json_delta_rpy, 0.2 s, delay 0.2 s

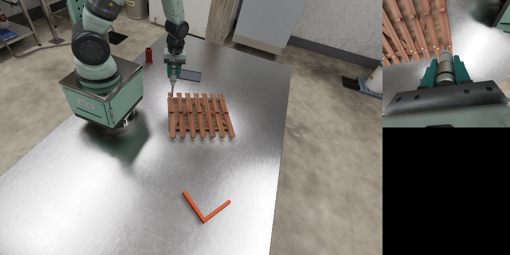R 205 221 172, 0 0 -100, -89 -46 0, 33. Camera 527 -560 773, -16 64 -75, 92 37 12

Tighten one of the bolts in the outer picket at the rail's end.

{"arm": {"position": {"x": 0.2, "y": 0.3, "z": -4.1}, "grip": 0.25}}
